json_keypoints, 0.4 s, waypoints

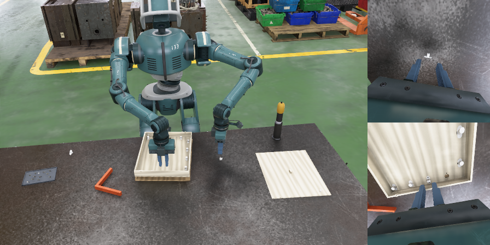R 589 -34 86, 0 0 -100, 12 99 0, 18. L 496 240 71, 0 -1 -100, 97 -25 0, 39. Base. Camera 1712 16 1035, -84 4 -55, 7 100 -4
{"right": {"points": [588.5, -34.3, 206.1, 586.3, -53.0, 86.1, 590.9, -15.6, 86.2]}, "left": {"points": [496.6, 240.7, 191.0, 524.6, 232.5, 70.9, 468.0, 247.3, 71.0]}, "base": [0.0, 0.0, 0.000]}

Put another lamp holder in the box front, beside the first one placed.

{"right": {"points": [588.5, -34.3, 206.1, 586.3, -53.0, 86.1, 591.0, -15.6, 86.1]}, "left": {"points": [492.7, 234.9, 133.3, 521.1, 228.6, 13.2, 463.5, 239.5, 13.3]}}
